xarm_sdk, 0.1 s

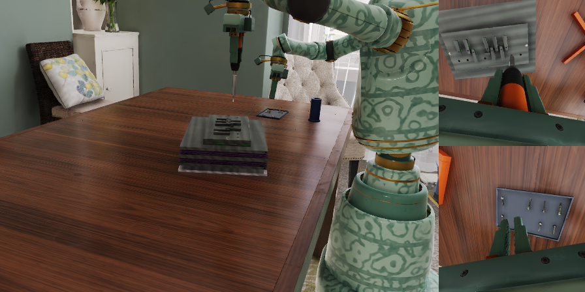R 482 -147 80, 3 30 -95, 26 -92 -28, 9. L 489 317 269, 0 0 -100, 0 -100 0, 30. Base. Camera 107 1447 391, 33 -89 -31, -93 -36 4
right.set_servo_cartesian([482.1, -147.3, 79.9, -163.5, -6.1, 14.0])
right.set_gripper_position(70)
left.set_servo_cartesian([489.0, 317.1, 268.9, 179.9, 0.1, -0.1])
left.set_gripper_position(233)
base.move(0.0, 0.0, 0.0)

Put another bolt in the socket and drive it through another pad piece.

right.set_servo_cartesian([472.6, -170.8, 71.8, -172.2, -1.1, 5.0])
right.set_gripper_position(74)
left.set_servo_cartesian([475.5, 370.9, 268.3, 180.2, 0.2, 0.0])
left.set_gripper_position(0)
base.move(0.0, 0.2, 0.0)
